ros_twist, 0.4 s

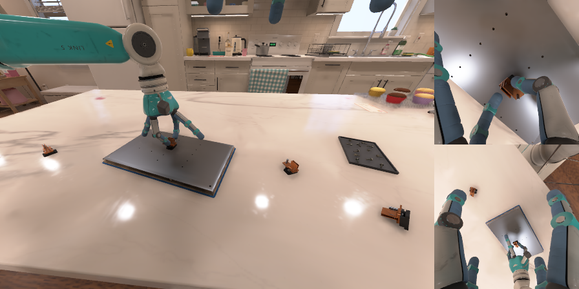R 352 -48 294, 0 0 -100, 0 100 0, 126, tips 0 -73 123, 72 0 123, 0 72 123, -72 0 123. L 500 165 45, -4 -12 -99, -97 25 1, 21, tips 0 17 123, 96 0 109, 0 -17 123, -93 0 112. Base. Camera 166 7 256, 83 7 -56, 8 -100 0

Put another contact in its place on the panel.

right_twist: {linear: {x: 0.000, y: 0.000, z: 0.000}, angular: {x: 0.00, y: 0.00, z: 0.00}}
right_gripper: {position: 0.126}
right_thumb: {thumb_x: 0.000, thumb_y: 0.000, thumb_z: 0.000}
right_index: {index_x: 0.000, index_y: 0.000, index_z: 0.000}
right_middle: {middle_x: 0.000, middle_y: 0.000, middle_z: 0.000}
right_ring: {ring_x: 0.000, ring_y: 0.000, ring_z: 0.000}
left_twist: {linear: {x: -0.001, y: 0.002, z: 0.049}, angular: {x: 0.00, y: 0.00, z: 0.00}}
left_gripper: {position: 0.021}
left_thumb: {thumb_x: 0.000, thumb_y: 0.000, thumb_z: 0.000}
left_index: {index_x: 0.000, index_y: 0.000, index_z: 0.000}
left_middle: {middle_x: 0.000, middle_y: 0.000, middle_z: 0.000}
left_ring: {ring_x: -0.004, ring_y: 0.000, ring_z: -0.005}
cmd_vel: {linear: {x: 0.000, y: 0.000}, angular: {z: 0.000}}
